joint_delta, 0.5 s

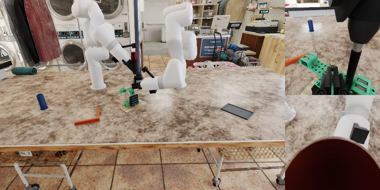R joints 19 -26 16 147 59 47 89, 346 -16 250, 3 65 -76, 100 -4 0, 30. L joints -135 -21 150 134 87 88 -153, 377 1 140, -31 -92 -23, -95 32 0, 3. Camera 1271 55 525, -89 -2 -45, 0 100 -3

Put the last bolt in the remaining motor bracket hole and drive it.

R493483493478477534531470 L506508496502496491510497
